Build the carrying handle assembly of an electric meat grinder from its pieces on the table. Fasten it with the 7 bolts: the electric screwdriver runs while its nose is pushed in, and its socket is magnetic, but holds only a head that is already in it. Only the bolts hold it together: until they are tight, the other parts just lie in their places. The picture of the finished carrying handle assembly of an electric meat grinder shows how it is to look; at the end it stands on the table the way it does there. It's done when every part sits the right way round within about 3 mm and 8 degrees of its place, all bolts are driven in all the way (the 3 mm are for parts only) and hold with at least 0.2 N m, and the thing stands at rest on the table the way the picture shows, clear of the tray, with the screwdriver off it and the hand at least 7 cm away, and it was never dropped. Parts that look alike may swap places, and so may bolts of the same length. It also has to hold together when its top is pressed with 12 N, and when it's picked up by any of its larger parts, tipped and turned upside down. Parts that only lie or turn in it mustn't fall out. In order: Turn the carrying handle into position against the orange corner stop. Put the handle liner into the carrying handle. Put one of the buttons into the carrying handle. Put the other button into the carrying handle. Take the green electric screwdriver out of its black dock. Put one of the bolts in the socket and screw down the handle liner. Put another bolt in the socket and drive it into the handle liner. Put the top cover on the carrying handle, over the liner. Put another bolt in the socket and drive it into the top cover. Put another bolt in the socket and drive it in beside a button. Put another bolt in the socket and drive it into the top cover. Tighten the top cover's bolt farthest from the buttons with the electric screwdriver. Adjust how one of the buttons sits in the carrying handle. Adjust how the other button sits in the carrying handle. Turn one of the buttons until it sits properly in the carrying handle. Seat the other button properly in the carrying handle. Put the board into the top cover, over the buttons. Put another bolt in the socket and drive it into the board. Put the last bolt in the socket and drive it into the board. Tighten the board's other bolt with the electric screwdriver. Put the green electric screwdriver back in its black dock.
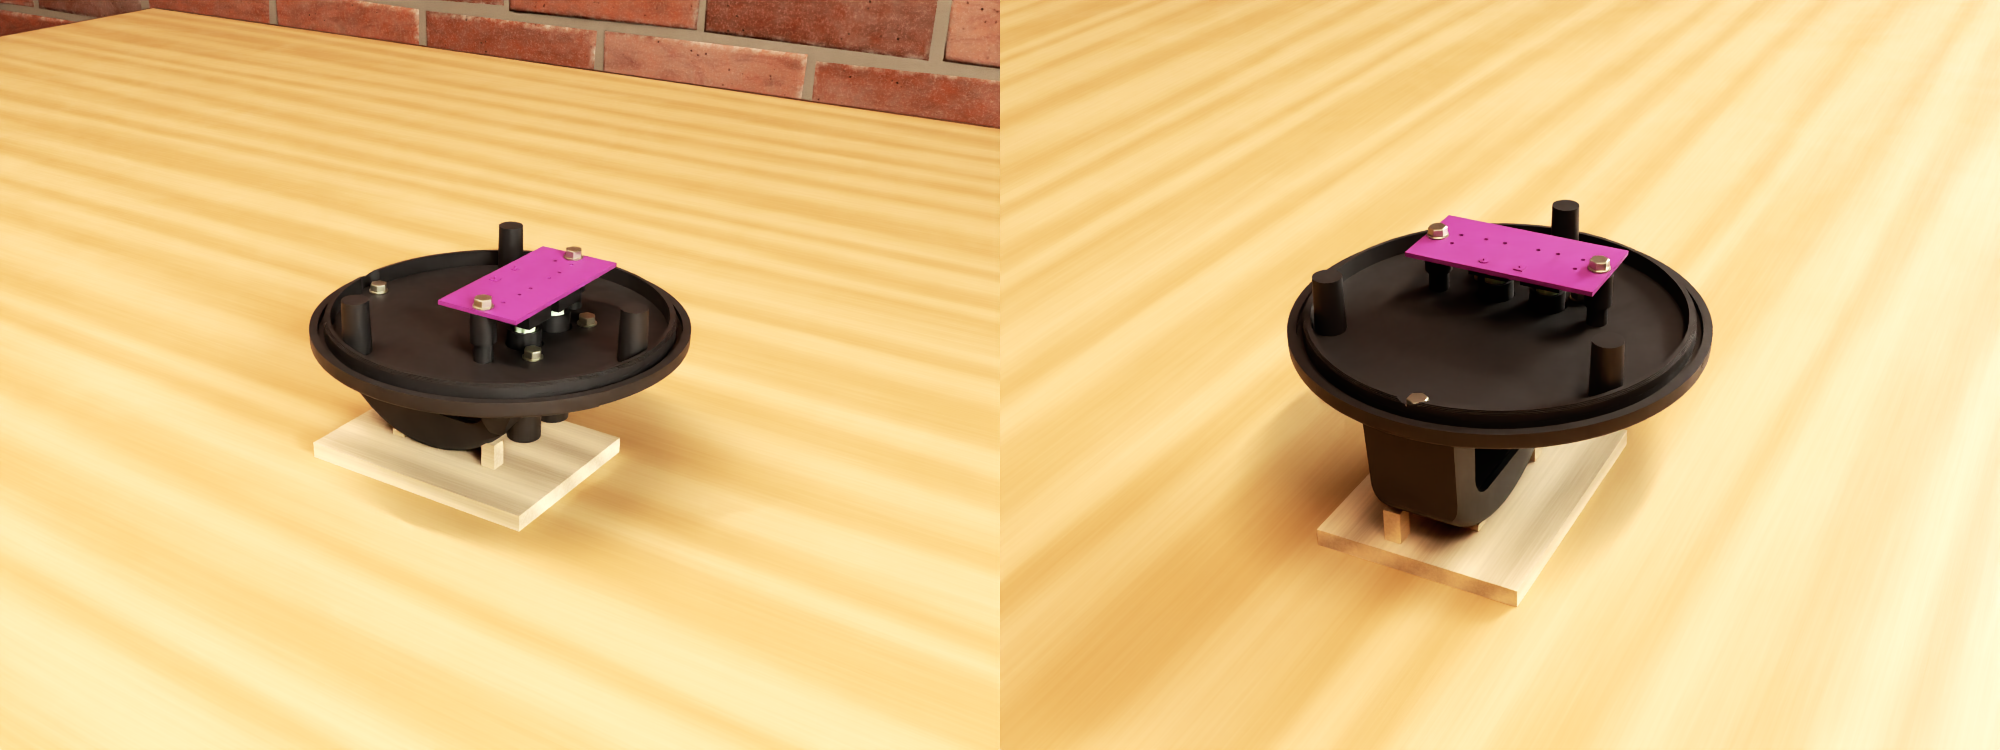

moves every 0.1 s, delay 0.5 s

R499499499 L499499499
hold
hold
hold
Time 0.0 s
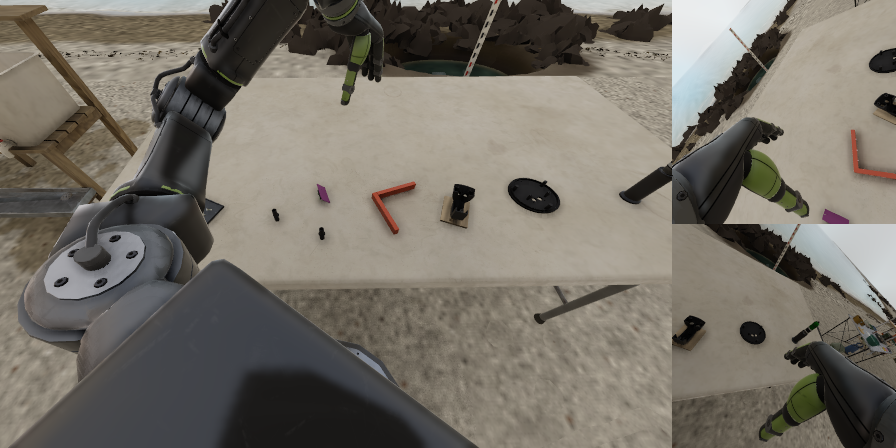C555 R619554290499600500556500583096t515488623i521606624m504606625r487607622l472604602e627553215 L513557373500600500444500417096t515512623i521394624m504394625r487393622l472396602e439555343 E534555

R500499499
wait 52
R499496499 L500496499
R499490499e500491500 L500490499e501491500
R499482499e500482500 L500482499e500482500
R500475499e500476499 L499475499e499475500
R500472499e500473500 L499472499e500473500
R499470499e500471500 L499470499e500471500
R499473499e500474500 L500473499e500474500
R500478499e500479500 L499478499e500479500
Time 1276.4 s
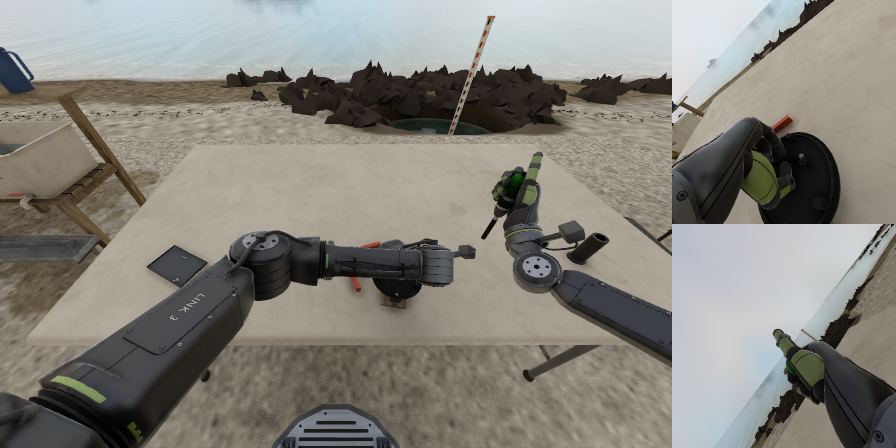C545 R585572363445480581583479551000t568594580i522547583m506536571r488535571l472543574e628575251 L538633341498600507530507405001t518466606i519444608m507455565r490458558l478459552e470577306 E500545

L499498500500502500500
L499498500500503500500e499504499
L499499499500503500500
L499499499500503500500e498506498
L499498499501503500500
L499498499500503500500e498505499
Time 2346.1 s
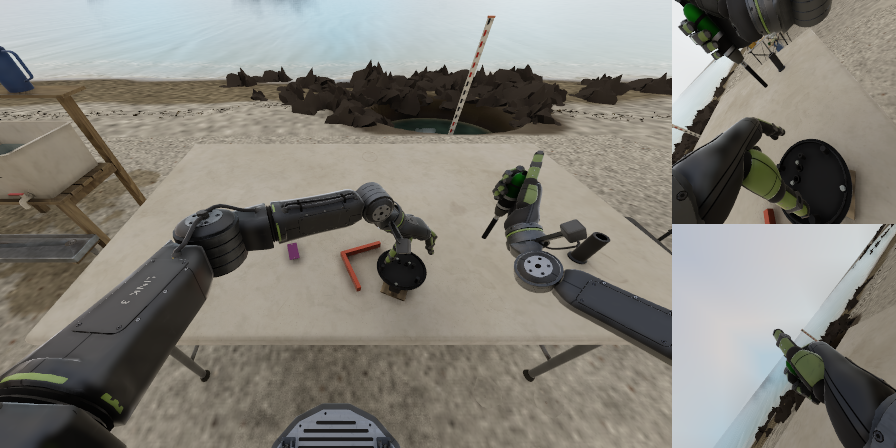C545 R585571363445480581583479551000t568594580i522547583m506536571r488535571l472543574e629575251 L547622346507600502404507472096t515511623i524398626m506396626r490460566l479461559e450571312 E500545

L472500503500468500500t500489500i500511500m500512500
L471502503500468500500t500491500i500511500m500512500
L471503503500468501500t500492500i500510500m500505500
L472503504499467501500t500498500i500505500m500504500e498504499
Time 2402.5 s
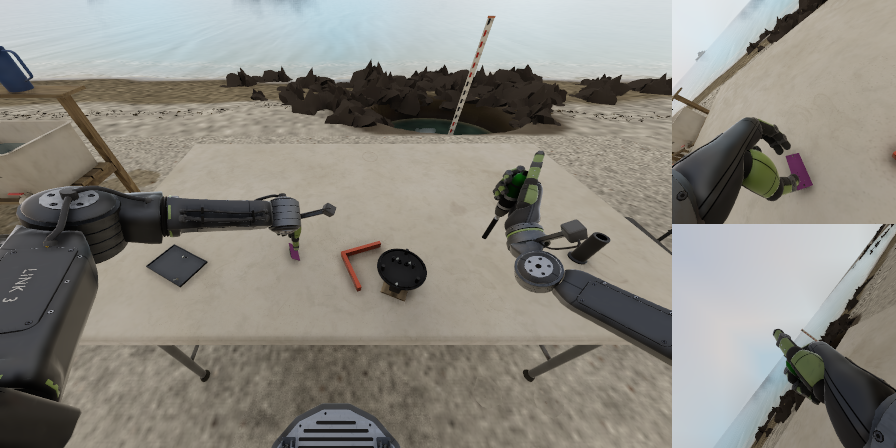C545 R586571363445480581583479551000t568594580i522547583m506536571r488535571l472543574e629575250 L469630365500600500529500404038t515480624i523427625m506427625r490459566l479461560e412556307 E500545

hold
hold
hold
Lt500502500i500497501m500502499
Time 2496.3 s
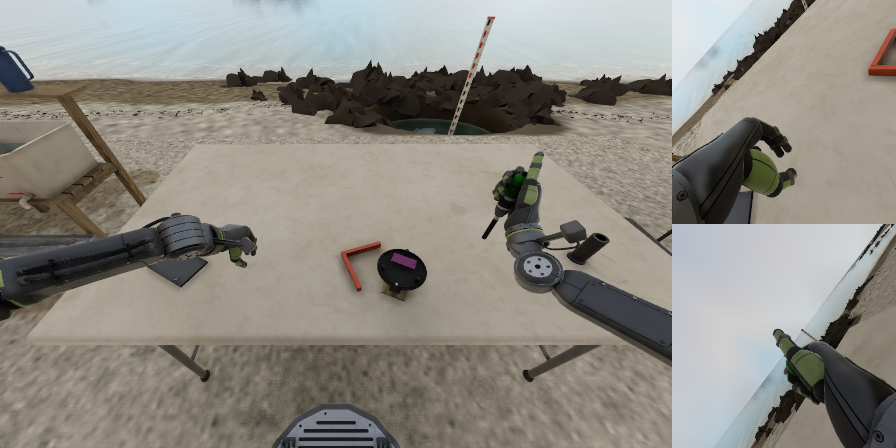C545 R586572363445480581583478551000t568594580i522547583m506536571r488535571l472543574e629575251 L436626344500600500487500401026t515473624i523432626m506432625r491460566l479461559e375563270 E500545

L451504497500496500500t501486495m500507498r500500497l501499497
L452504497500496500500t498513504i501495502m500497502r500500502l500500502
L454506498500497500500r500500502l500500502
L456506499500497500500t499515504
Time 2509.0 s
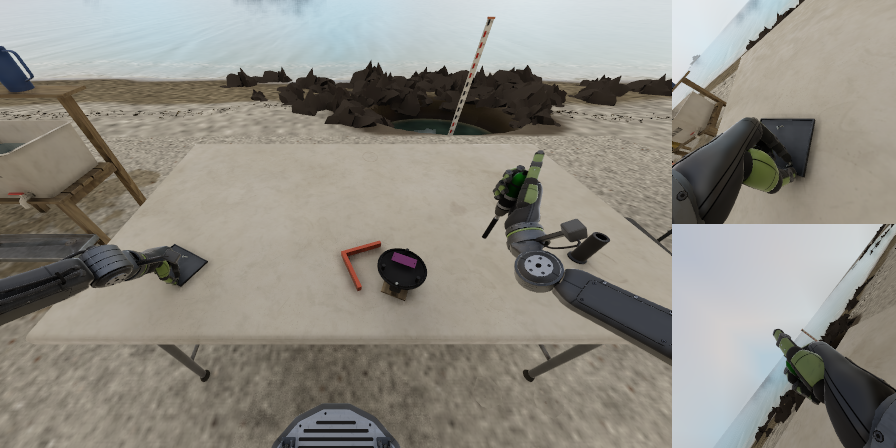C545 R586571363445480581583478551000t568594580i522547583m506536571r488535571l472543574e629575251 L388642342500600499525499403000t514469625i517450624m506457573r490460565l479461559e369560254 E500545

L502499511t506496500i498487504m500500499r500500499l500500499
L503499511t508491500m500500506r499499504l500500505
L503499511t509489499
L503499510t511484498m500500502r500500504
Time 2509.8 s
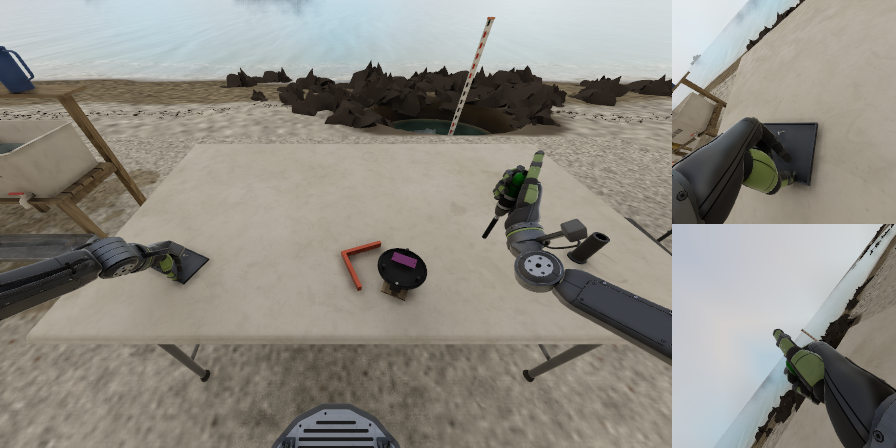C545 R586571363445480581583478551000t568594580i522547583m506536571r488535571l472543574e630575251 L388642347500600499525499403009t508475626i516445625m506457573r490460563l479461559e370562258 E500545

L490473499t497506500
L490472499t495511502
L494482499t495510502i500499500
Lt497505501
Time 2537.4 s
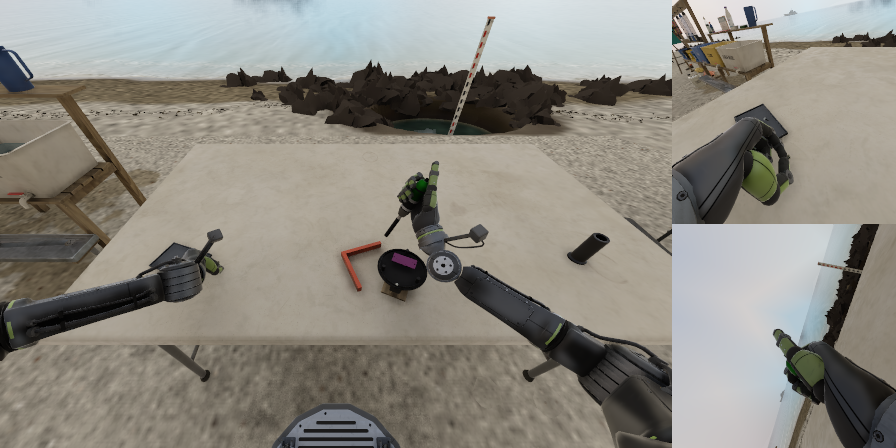C545 R532578369426449544550502587000t568594580i522547583m506536571r488535571l472543574e602604273 L420638348523587544583506444000t518459605i520447607m507455563r490457556l478458551e376572266 E500545

R453505506495487509500e468496524 L531497501509505495500
R454504505495487508500 L531498502509506495500
R460505502496489507500 L531497502509506495500
R466506499496491505500 L532496501509505494500
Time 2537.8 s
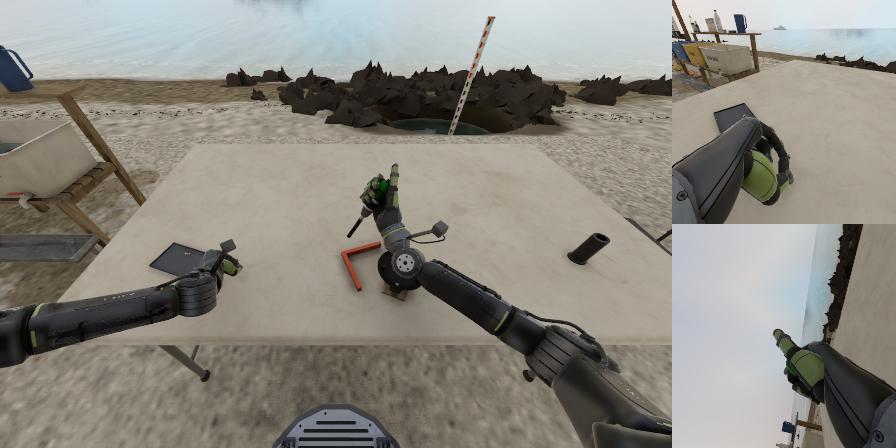C545 R511581371427440531530512595000t568594580i522547583m506536571r488535571l472543574e589607282 L433637349533578553578508438000t518459605i520447607m507455563r490457556l478458551e378576269 E500545

R476509496497495502500 L531497501509505494500e512520503
R485511494499498501500 L528499501508505495500e512523498
R491513493 L523502500506504496500
R491511492 L518502500505503496500e510519494
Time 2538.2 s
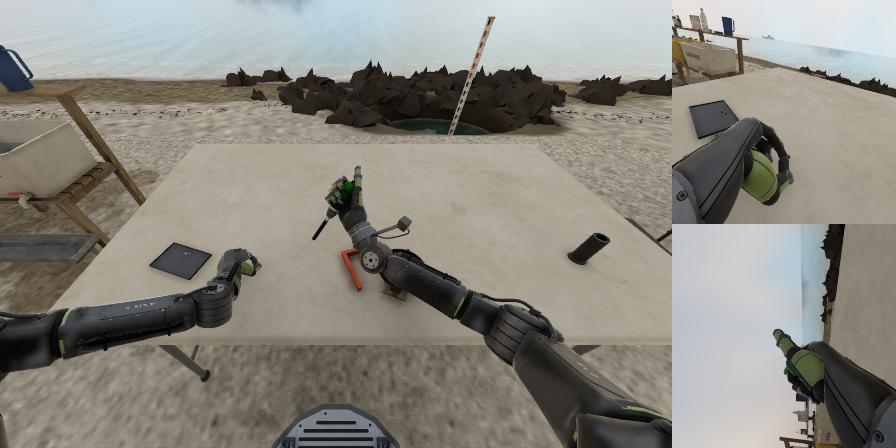C545 R491583373430431521509521597000t568594580i522547583m506536571r488535571l472543574e575605291 L447636351543567560574511434000t518459605i520447607m507455563r490457556l478458551e383583272 E500545

R494509493 L511503500
R496504495 L505503499502501499500e504511494
R499502498 L503501499t501496499
hold
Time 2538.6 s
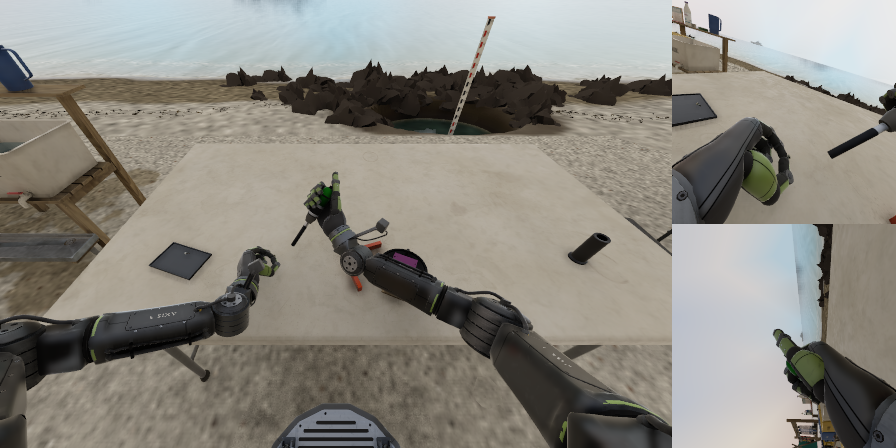C545 R482587371432429518502524597000t568594580i522547583m506536571r488535571l472543574e569606291 L460635352553556564570514430000t518459605i520447607m507455563r490457556l478458551e388591272 E500545

hold
Li500505497
hold
Li501505497
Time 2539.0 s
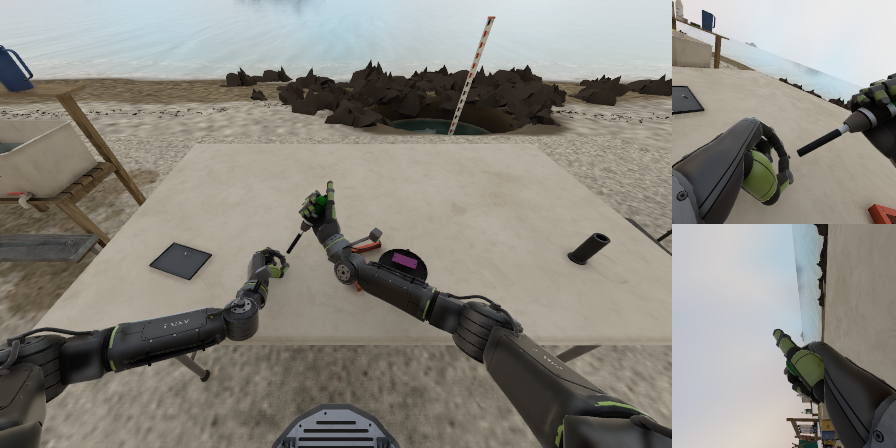C545 R479592369432429519502524597000t568594580i522547583m506536571r488535571l472543574e567608291 L464637352556552564569514429000t518459605i520447607m507455563r490457556l478458551e390596270 E500545

hold
hold
hold
hold
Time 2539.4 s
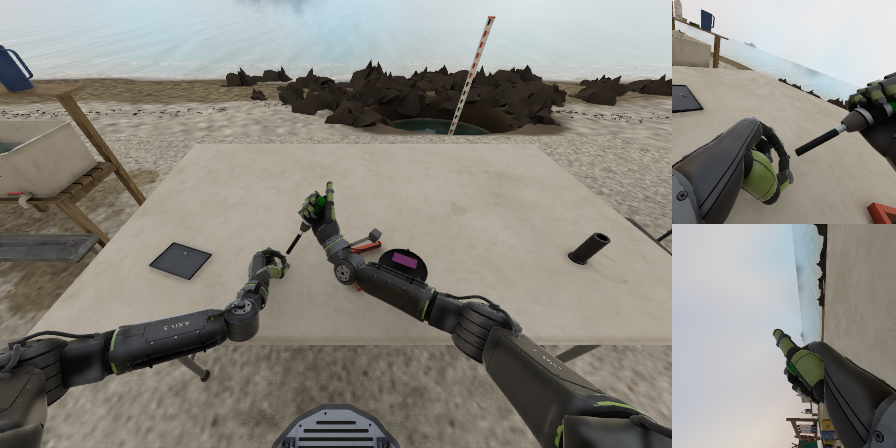C545 R479592369432429519502524597000t568594580i522547583m506536571r488535571l472543574e567608291 L464636352556552565569514429000t518459606i519447607m507455563r490457556l478458551e390596270 E500545

hold
hold
hold
hold
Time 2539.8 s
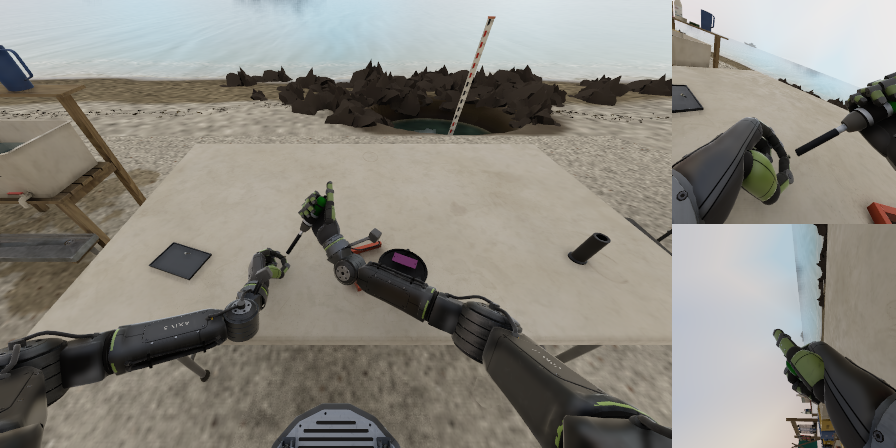C545 R479592369432429519502524597000t568594580i522547583m506536571r488535571l472543574e567608291 L464636352556552565569514429000t519459606i519447607m507455563r490457556l478458551e390596270 E500545

hold
R501499498501500500500
R500501497503501501500
R499502497
R498502497501501501500
R498502498
R498501498
R499501498
hold
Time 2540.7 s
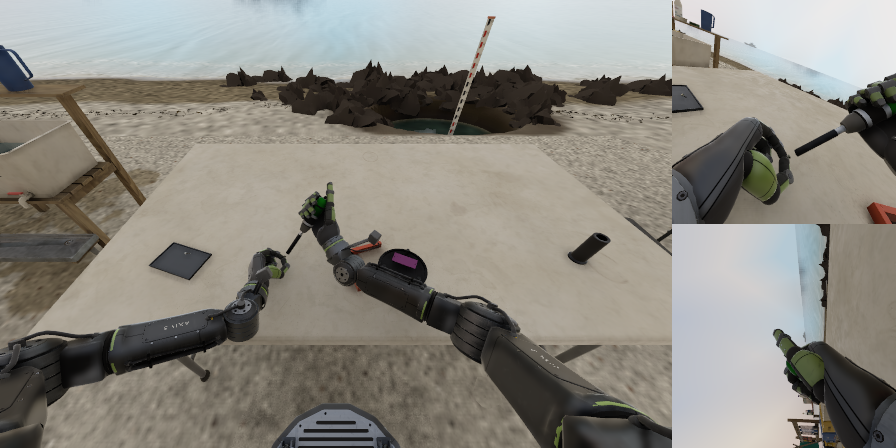C545 R479593369432428517502521598000t568594580i522547583m506536571r488535571l472543574e565608291 L464636352556552565569514429000t519459606i519447607m507455563r490457556l478458551e390596270 E500545

R501500497
R503500495
R502500496
R499498500
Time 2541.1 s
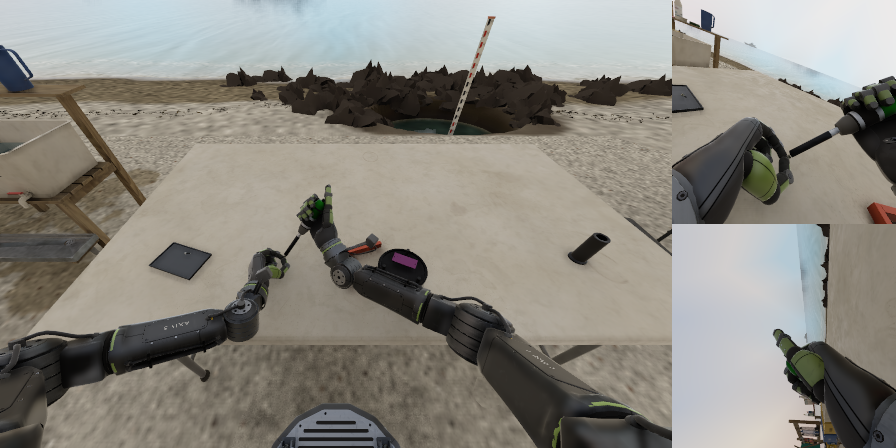C545 R478594368433428517503521598000t568594580i522547583m506536571r488535571l472543574e564608290 L464636352556552565569514429000t519459606i519447607m507455563r490457556l478458551e390596270 E500545

R498498500
R501499497
R502499497
R499498499
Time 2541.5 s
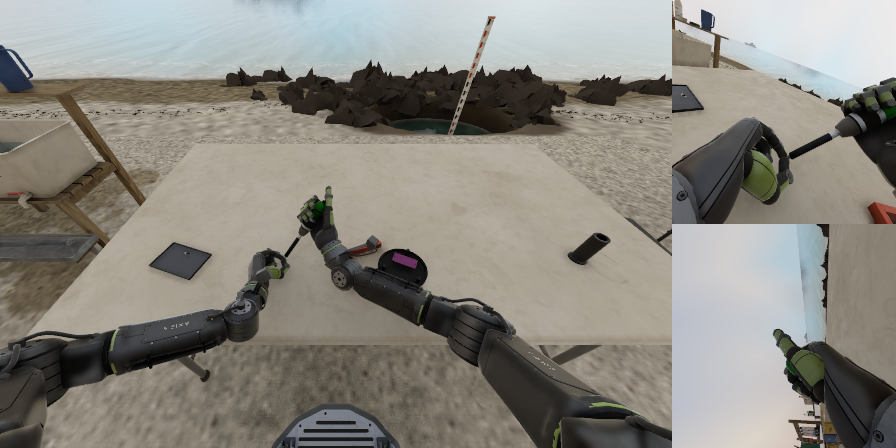C545 R478594367433428517503521598000t568594580i522547583m506536571r488535571l472543574e565609290 L464637352556552565569514429000t518459606i519447607m507455563r490457556l478458551e390596270 E500545

hold
R501498497
R501498497
R499498500
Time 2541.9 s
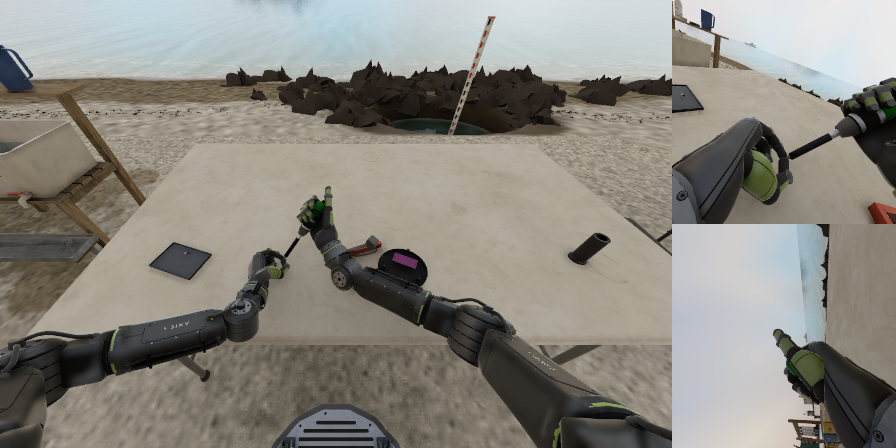C545 R478594367433428517503521598000t568594580i522547583m506536571r488535571l472543574e565609290 L464637352556552565569514429000t518459606i519447607m507455563r490457556l478458551e390596270 E500545

R499499500
R501499497
R501499497
R499499499
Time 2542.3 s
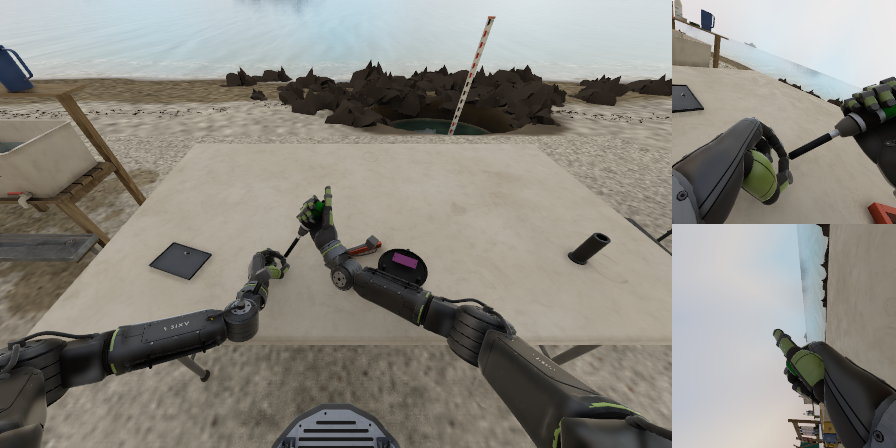C545 R478594367433428517503521598000t568594580i522547583m506536571r488535570l472543574e565609290 L464637352556552565569514429000t518459606i519447607m507455563r490457556l478458551e390596270 E500545

hold
R501499497
R501499496
R499500497
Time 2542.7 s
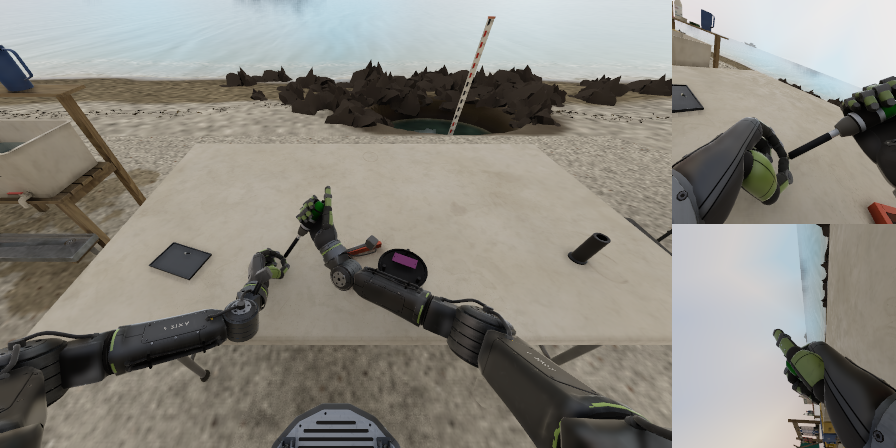C545 R478594367433428517503521598000t568594580i522547583m506536571r488535570l472543574e565609290 L464637352556552565569514429000t518459606i519447607m507455563r490457556l478458551e390596270 E500545

R498500498
R497501497 Lt503497498
R497502497 L502497500
R498502496
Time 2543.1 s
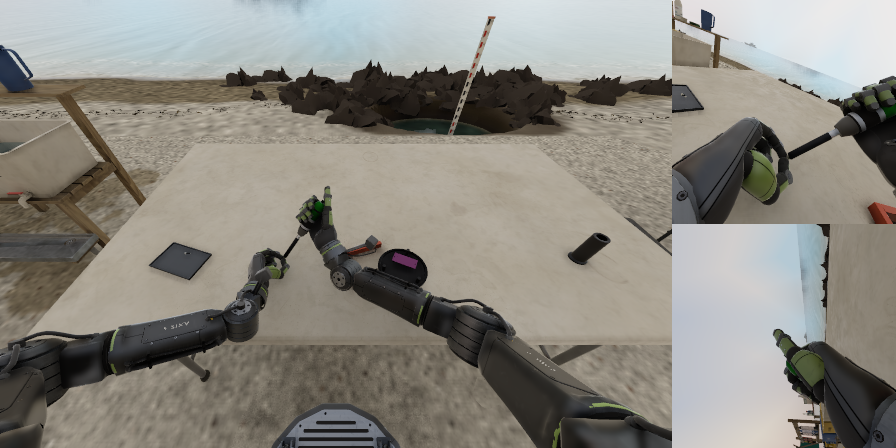C545 R478594367433428517503521598000t568594580i522547583m506536571r488535570l472543574e565609289 L464637352556552565569514429000t517459606i519447607m507455563r490457556l478458551e390596270 E500545

R498502496
R498502496 Lt503495498i501506496
R498503497
R498503497
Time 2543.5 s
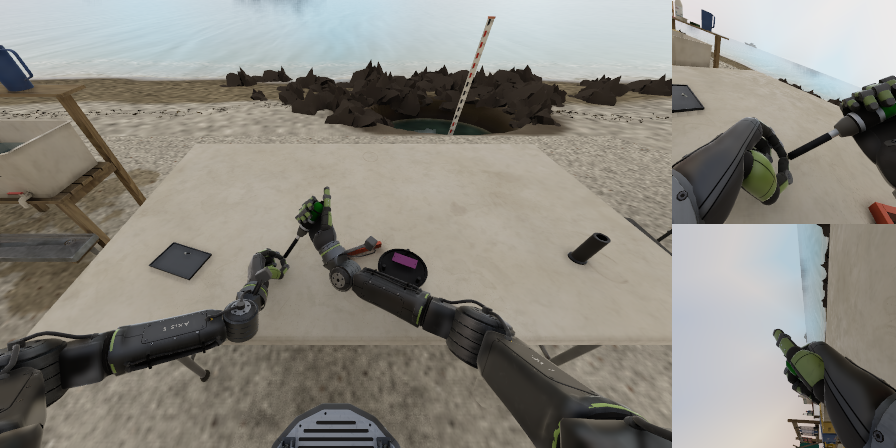C545 R477594366432428517503520598000t568594580i522547583m506536571r488535570l472543574e564609289 L463637352556552565569514429000t517459605i519447607m507455563r490457556l478458551e390596269 E500545

R498502497
R497501497
R498502497
hold
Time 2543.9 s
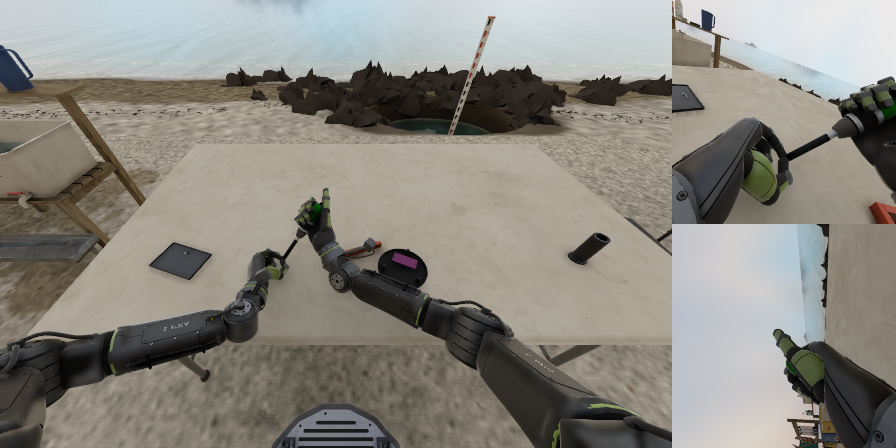C545 R476595366432428517503520598000t568594580i522547583m506536571r488535571l472543574e564610289 L463637352556552565569514429000t517459605i519447607m507455563r490457556l478458551e390596269 E500545

R500501498
R501499500
R502498500
R503498500 Lt503496498
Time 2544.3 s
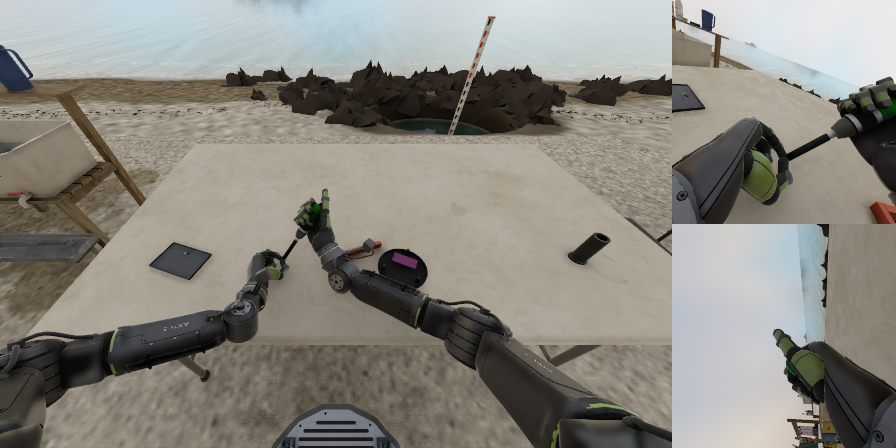C545 R476595366432429517503520598000t568594580i522547583m506536571r488535570l472543574e563610289 L463637352556552565569514429000t517459605i519446607m507455563r490457556l478458551e390596269 E500545

R503498500
R503498501
R502497501
R503497500
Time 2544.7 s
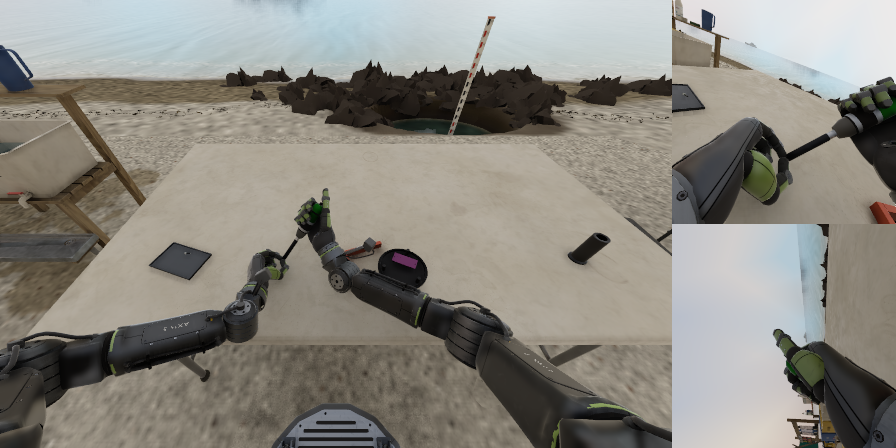C545 R476595366432428517503521598000t568594580i522547583m506536571r488535571l472543574e564609289 L463637352556552565569514429000t517459605i519446607m507455563r490457556l478458551e390596269 E500545

hold
R502498499 L501499499
hold
hold
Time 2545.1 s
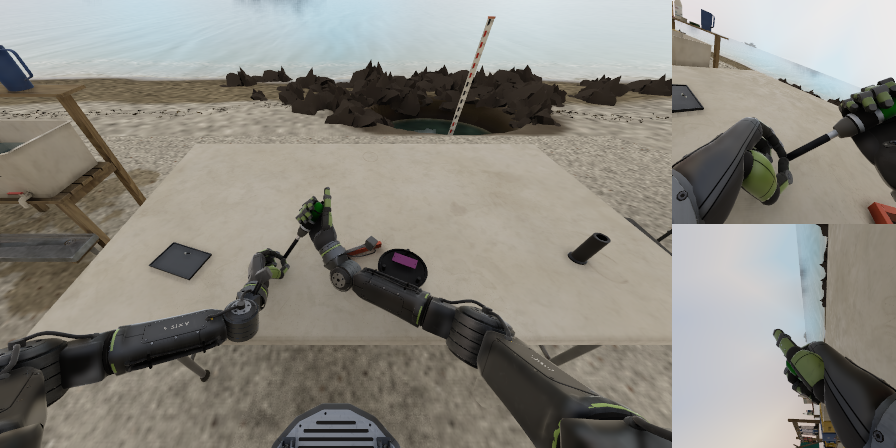C545 R477594367433428518503521598000t568594580i522547583m506536571r488535571l472543574e564609290 L464637352556552565569514429000t518459606i519447607m507455563r490457556l478458551e390596270 E500545

hold
hold
R501497500
R502497500
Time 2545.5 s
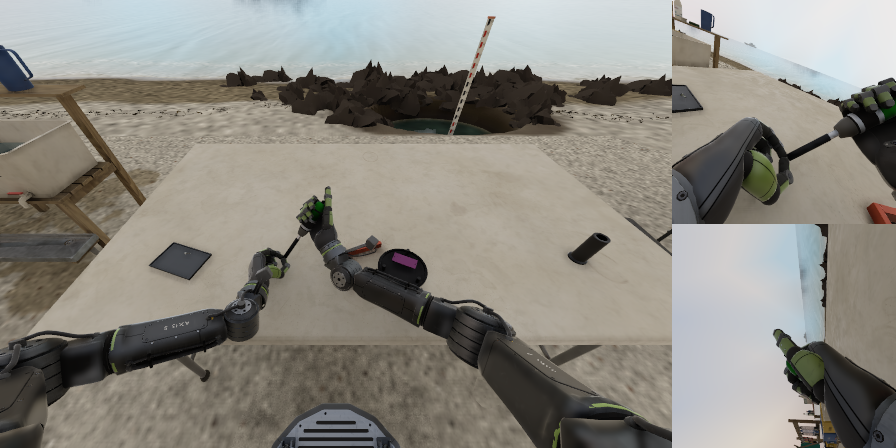C545 R478594367433428518503521598000t568594580i522547583m506536571r488535570l472543574e564609289 L464636352556552565569514429000t518459606i519447607m507455563r490457556l478458551e390596270 E500545

hold
hold
hold
hold
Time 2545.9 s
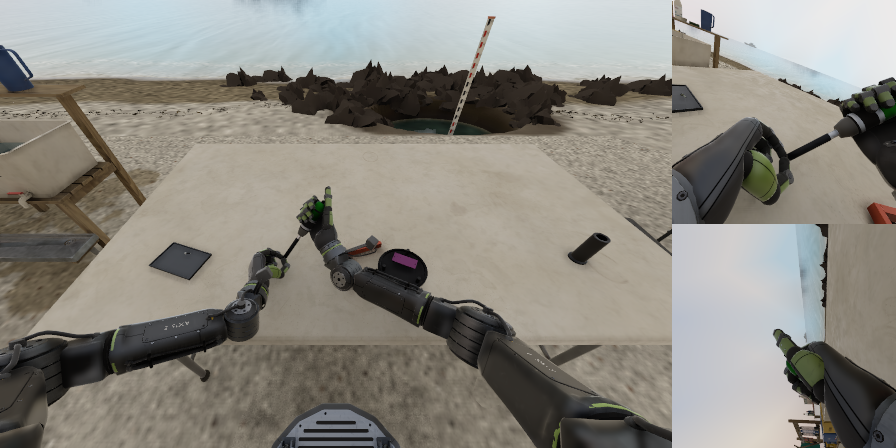C545 R478594367433428518503521598000t568594580i522547583m506536571r488535570l472543574e564609290 L464636352556552565569514429000t519460606i519447607m507455563r490457556l478458551e390596270 E500545

hold
hold
R501497499
R502496499
Lt500495498
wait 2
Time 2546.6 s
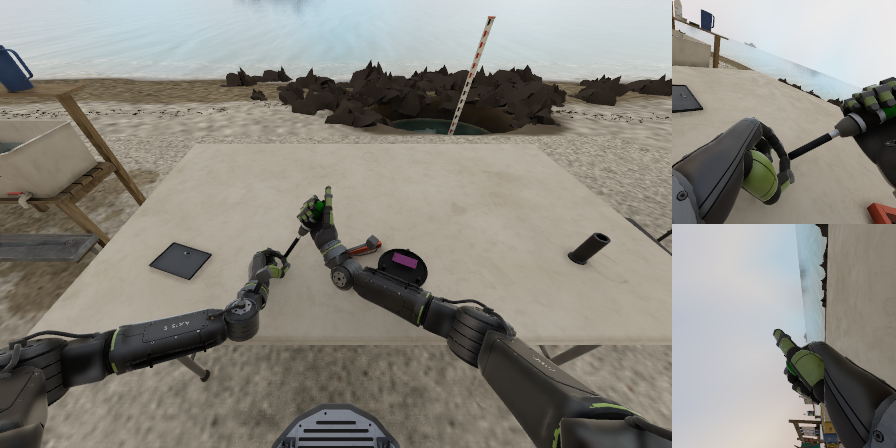C545 R478594367433428518503521598000t568594580i522547583m506536571r488535570l472543574e564609290 L464636352556552565569514429000t520460606i519447607m507455563r490457556l478458551e390596270 E500545

hold
hold
hold
hold
Lt499496498
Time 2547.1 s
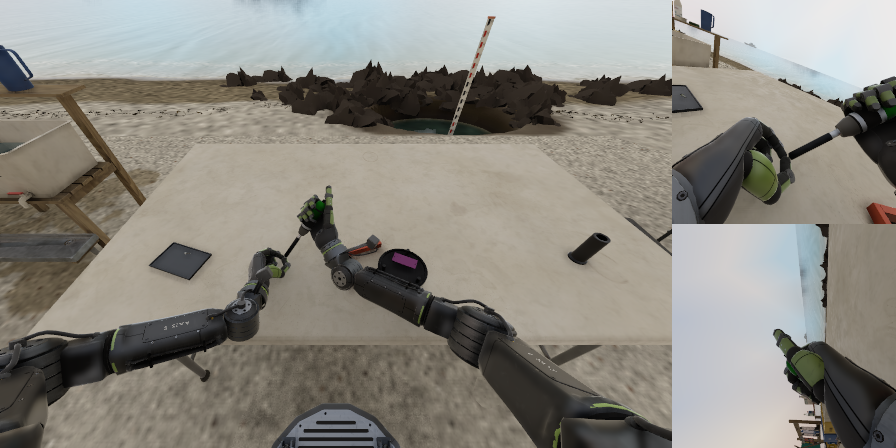C545 R478593367433428518503521598000t568594580i522547583m506536571r488535570l472543574e565609289 L464636352556552565569514429000t520460606i519447607m507455563r490457556l478458551e390596270 E500545

hold
hold
hold
hold
hold
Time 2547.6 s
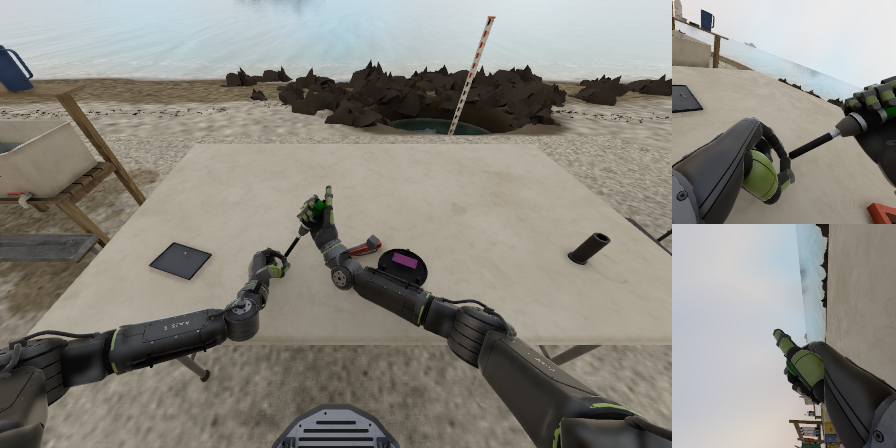C545 R478593367433428518503521598000t568594580i522547583m506536571r488535570l472543574e565609289 L464636352556552565569514429000t520460606i519447607m507455563r490457556l478458551e390596270 E500545

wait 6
Lt498496497
hold
hold
hold
Lt500495498
hold
hold
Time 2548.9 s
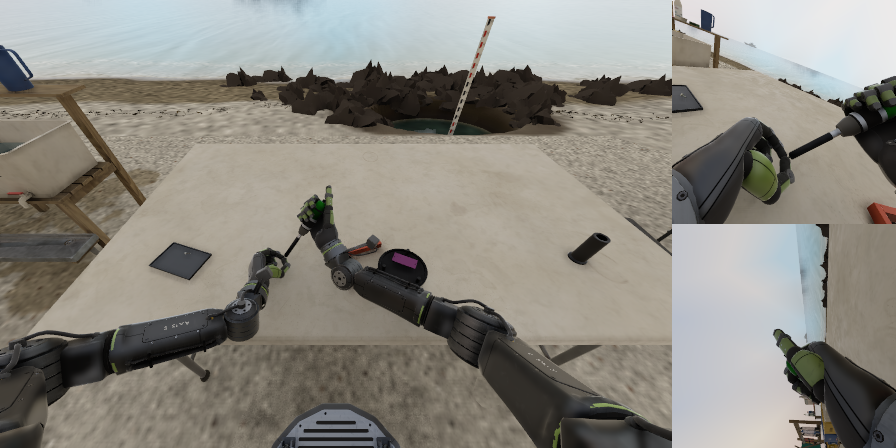C545 R478593367433428518503521598000t568594580i522547583m506536571r488535570l472543574e565609289 L464636352556552565569514429000t519460606i519447607m507455563r490457556l478458551e390596270 E500545

hold
hold
hold
hold
hold
